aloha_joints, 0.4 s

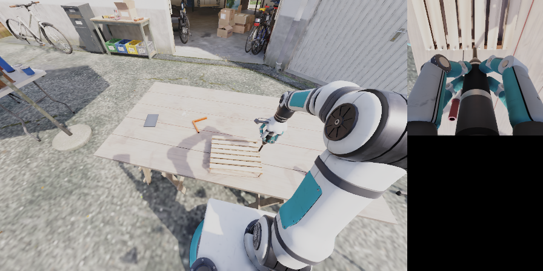R joints 6 16 109 2 54 40, 548 -41 980, 0 3 -100, 68 -73 -2, 29, tips 0 -22 145, 22 -7 145, 13 19 145, -13 17 144, -20 -7 145. Torso joints 637. Base. Head 13 51. Camera 16 203 1577, 61 14 -78, 22 -97 0
[0.099, 0.277, 1.907, 0.036, 0.950, 0.705, 0.18, 0.000, -0.022, 0.145, 0.022, -0.007, 0.145, 0.013, 0.019, 0.145, -0.013, 0.017, 0.144, -0.020, -0.007, 0.145, 0.637, 0.000, 0.000, 0.000, 0.224, 0.893]

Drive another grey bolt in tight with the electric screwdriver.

[0.099, 0.275, 1.906, 0.036, 0.953, 0.705, 0.09, 0.002, 0.004, 0.129, -0.016, 0.008, 0.113, -0.012, -0.015, 0.109, 0.011, -0.012, 0.114, 0.013, 0.005, 0.119, 0.637, 0.000, 0.000, 0.000, 0.224, 0.893]
